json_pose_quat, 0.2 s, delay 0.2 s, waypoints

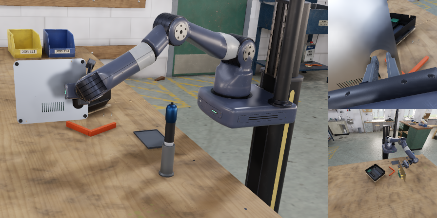R 672 8 171, -3 -92 -38, -100 2 2, 19. Base. Camera 1002 1484 664, -38 -86 -33, -92 38 8
{"arm": {"position": [0.672, 0.008, 0.171], "rotation": [0.403, 0.586, -0.589, 0.383], "gripper": 0.019}, "base": [0.000, 0.000, 0.000]}

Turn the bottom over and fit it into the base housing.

{"arm": {"position": [0.672, 0.008, 0.172], "rotation": [0.397, 0.581, -0.596, 0.388], "gripper": 0.036}, "base": [0.000, -0.017, 0.000]}
